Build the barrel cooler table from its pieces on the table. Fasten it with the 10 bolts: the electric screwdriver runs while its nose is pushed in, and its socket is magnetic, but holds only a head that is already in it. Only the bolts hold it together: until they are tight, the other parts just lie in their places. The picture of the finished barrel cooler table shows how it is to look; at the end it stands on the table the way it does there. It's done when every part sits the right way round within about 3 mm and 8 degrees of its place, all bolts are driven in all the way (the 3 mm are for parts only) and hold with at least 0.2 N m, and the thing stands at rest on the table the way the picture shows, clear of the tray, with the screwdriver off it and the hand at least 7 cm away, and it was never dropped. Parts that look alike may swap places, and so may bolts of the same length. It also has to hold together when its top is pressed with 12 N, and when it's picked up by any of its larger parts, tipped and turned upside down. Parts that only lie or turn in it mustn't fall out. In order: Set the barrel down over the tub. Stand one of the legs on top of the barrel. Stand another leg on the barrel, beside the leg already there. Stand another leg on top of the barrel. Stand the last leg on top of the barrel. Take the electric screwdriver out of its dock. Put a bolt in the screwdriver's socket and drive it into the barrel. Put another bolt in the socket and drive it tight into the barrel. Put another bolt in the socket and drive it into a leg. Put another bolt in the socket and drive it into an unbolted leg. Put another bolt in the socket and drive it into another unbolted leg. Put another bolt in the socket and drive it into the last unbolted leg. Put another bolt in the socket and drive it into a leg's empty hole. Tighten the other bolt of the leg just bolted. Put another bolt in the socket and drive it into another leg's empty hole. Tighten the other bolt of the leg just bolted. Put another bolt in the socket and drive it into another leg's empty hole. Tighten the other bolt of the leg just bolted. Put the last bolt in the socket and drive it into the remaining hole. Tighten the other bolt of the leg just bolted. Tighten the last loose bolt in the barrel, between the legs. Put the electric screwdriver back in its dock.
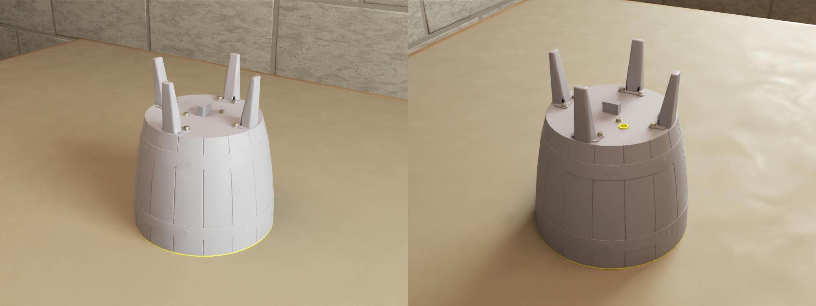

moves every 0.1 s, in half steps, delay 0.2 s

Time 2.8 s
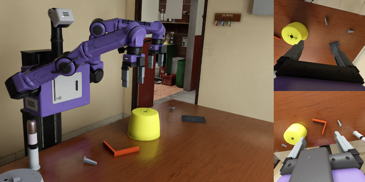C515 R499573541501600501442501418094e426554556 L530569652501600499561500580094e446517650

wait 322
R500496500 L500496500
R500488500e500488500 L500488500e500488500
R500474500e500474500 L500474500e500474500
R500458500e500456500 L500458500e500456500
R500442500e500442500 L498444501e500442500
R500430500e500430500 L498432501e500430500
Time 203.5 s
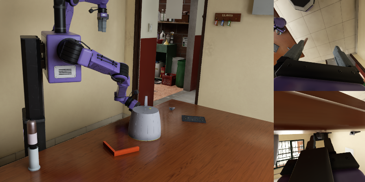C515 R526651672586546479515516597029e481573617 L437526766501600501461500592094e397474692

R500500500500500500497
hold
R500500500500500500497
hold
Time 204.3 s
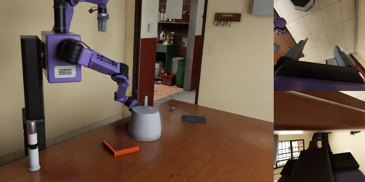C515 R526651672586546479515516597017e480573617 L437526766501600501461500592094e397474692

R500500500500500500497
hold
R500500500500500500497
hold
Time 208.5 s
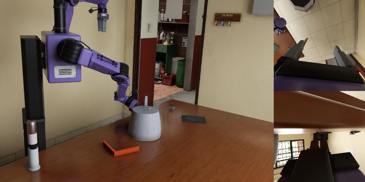C515 R526650672586546479515516598010e481573617 L437526767501600501461500592094e397474692

R504422483498506532500
R504424476498506542500
R505428472500506548500
R505426472503504551500
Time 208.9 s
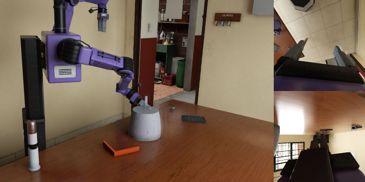C515 R527639670580556477515518597011e487564613 L437526767501600501461500592094e397474692

R505422470507502550500
R503414472511498551500
R503406470515494550500
R505400470520492546500
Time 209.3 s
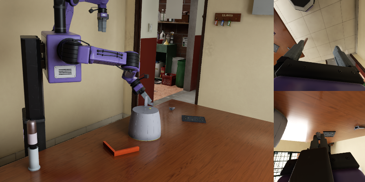C515 R527628665562575477512520597010e494555601 L437526767501600501461500592094e397474692

R508392467526490543500
R510386468529486538500e509474390
R513384470530486529500 Le500500500
R513390472530484521500
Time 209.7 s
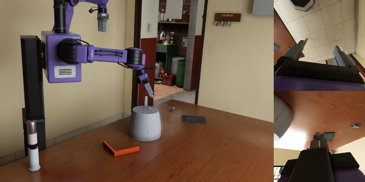C515 R527613661542590489503511599010e498548586 L437526767501600501461500592094e397474692

R512406476526488512500
R511428479520490507500
R507454486513494503500
hold
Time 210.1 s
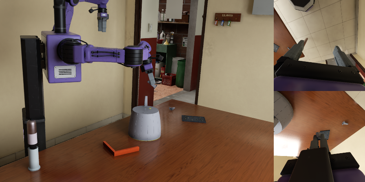C515 R529596657532595507495495600010e498544570 L437526766501600501461500592094e397474692

hold
hold
hold
hold
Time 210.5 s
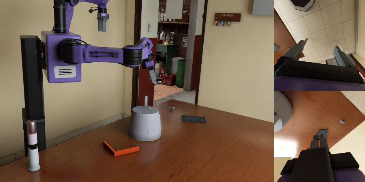C515 R530592655531594511493490599010e497543566 L437526766501600501461500592094e397474692

hold
B504500500
B517500500
B532500500
B543500500
B543500500
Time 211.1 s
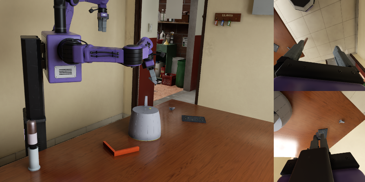C515 R531591656531594512493490599010e499543567 L438526767502600501461500592094e400474693

R507504502 B535500499
B518500499
R486490487 L487492491 B505500493
R485488475501502498500 L494492483501504498500 B499500482
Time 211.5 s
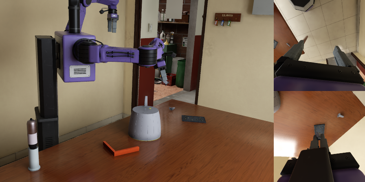C515 R549593664530595511493491599010e514543573 L456527775500600500461500592094e415474700

R494490454501508498500 L521492476501508498500 B498500466
R510500435500512500500 L561500472500512500500 B499500451
R519508423501516502500 L587504467501514502500 B500500439
R514508418501516502500e476508438 L583502462501516502500 B501500430
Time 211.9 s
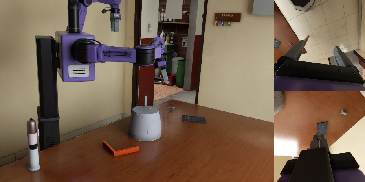C515 R548590654532594510499490600010e512543566 L462526771502600501467500594094e419474699

R499500426500514500500 L562498459500514500500 B500500425
R486496439500512500500 L536496464499512498500 B500500422
R486496460 L520496474499508498500 B500500424
B500500428
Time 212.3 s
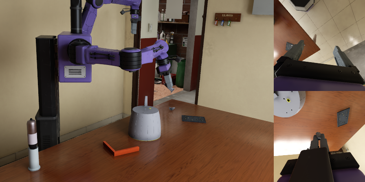C515 R550592614532595501526490596010e492543538 L499527750500600500494500600094e435476694

R503502503498500501500 L503504503500500500500 B500500435
R509500520498496501500 L490502517500496500500 B500500444
R514498538500492500500 L475500531500492500500 B500500457
R518498555500488500500 L463498547499488498500 B500500472
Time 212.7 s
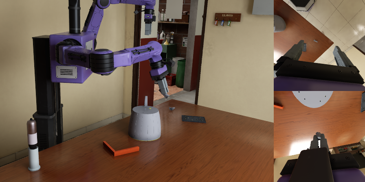C515 R539592580532595493548490587010e466544520 L522526724501600500518500598094e447476686

R527498572500486500500 L455500564500486500500e484492508 B500500487
R533500580498484501500 L451502573500484500500
R532500574500486500500 L456502567498486501500
R523500556500488500500 L465502548500488500500
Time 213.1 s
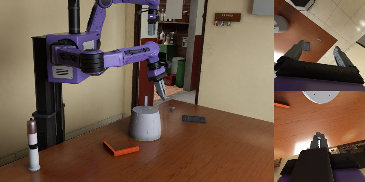C515 R537592574531595492551490585010e461543518 L525526719501600500521499598094e449475683

R513498534 L477498529
hold
L494498502
R501500502 L498500501
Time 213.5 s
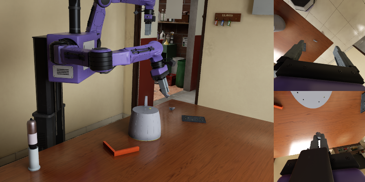C515 R541592585531595494545491589010e467543525 L519526728501600500514500599094e446474685

hold
hold
hold
hold
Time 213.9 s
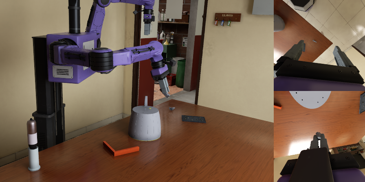C515 R542592586532595494545491589010e468543525 L518526729501600500514499599094e446474685

hold
hold
hold
hold
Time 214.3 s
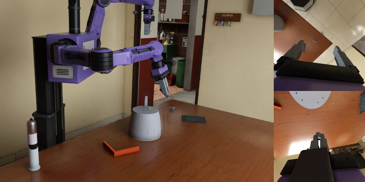C515 R542591586532595494545490589010e468543525 L518526729501600500514499599094e446474685

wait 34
R497502503503502505500
R495504505507504513500
R490508511516508523500
R487510514520512530500
R486512516524516535500
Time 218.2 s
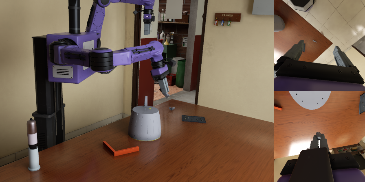C515 R541592586529595495546490588010e468543526 L518526729501600500514499599094e446474685

R486510516526520537500
R486510518527524539500
R484508519526526537500
R486508516524530535500
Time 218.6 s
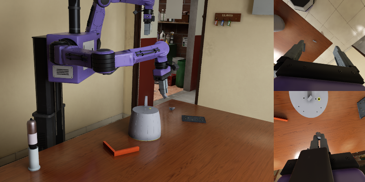C515 R539594589510599507556489582010e470545529 L518526729501600500514499599094e446474685

R486508516523532533500
R488508516523534531500
R488508516520536530500
R488506516520538528500
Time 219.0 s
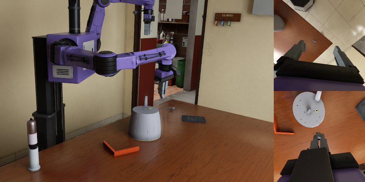C515 R536595591495598519569490572010e472547530 L518526729501600500514499599094e446474685

R489506515519540526500
R490506517519542524500
R492506517518542522500
R494506516516544521500
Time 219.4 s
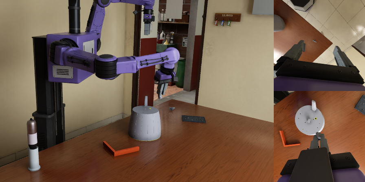C515 R534596594485594532583495555010e472551531 L518526729501600500514499599094e446474685

R495504514515544519500
R497504513515546519500
R497504513515546517500
R497506513514544515500
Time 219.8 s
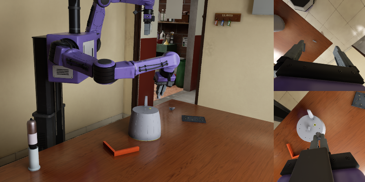C515 R533597597483588544594501534010e470556530 L518526729501600500514499599094e446474685

R497508513514542513500e476540486
R497524511511534512500
R498544509508526508500
R497560505505516505500
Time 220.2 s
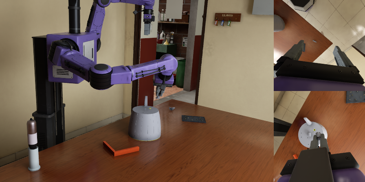C515 R533598599488583554599508510010e466561527 L518526729501600500514499599094e446474685

R498566501
R498556499
R499540498
R500526500
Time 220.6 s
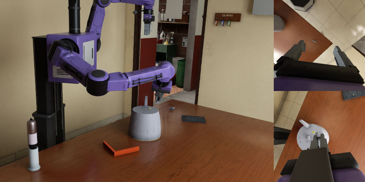C515 R532606600491580559599512498010e463568526 L518526729501600500514499599094e446474685

R500516500
R500512500
R500508500
R500506500
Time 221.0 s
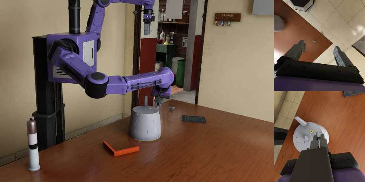C515 R532611600492580559599512498010e463570527 L518526729501600500514499599094e446474685

hold
hold
R500500500
hold
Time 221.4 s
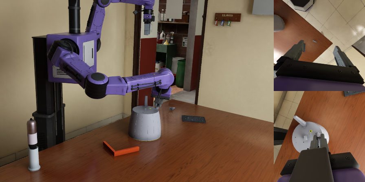C515 R532612600492580559599512498010e462570527 L518526729501600500514499599094e446474685

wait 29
R500502500
R501504502
R501506504
R500508506500498500500
hold
R501506502
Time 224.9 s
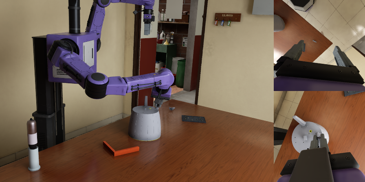C515 R532613600492580559599512498010e463570527 L518526729501600500514499599094e446474685

R500504500
R500504500
R500504500
hold
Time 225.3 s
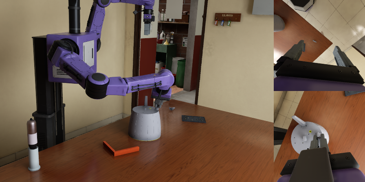C515 R533614601491580559599512499010e463571528 L518526729501600500514499599094e446474685

R500504500
R501504502
R501504502
R501504502
